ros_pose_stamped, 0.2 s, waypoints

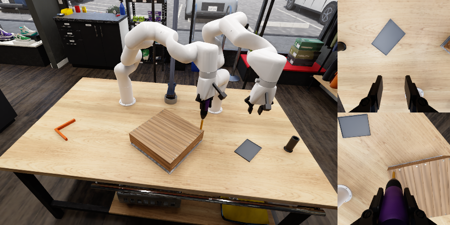R 415 208 291, 9 9 -99, 69 -73 -1, 36. L 378 469 258, -1 0 -100, 0 -100 0, 40. Camera 1147 87 807, -78 -7 -63, -11 99 3
right_pose: {position: {x: 0.4155, y: 0.2076, z: 0.2909}, orientation: {x: -0.928, y: -0.368, z: -0.058, w: 0.027}}
right_gripper: {position: 0.0360}
left_pose: {position: {x: 0.3780, y: 0.4695, z: 0.2582}, orientation: {x: 1.000, y: -0.002, z: -0.003, w: 0.001}}
left_gripper: {position: 0.0400}

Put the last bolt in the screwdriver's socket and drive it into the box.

right_pose: {position: {x: 0.4155, y: 0.2071, z: 0.2894}, orientation: {x: -0.928, y: -0.367, z: -0.058, w: 0.027}}
right_gripper: {position: 0.0000}
left_pose: {position: {x: 0.3780, y: 0.4694, z: 0.2581}, orientation: {x: 1.000, y: -0.002, z: -0.003, w: 0.001}}
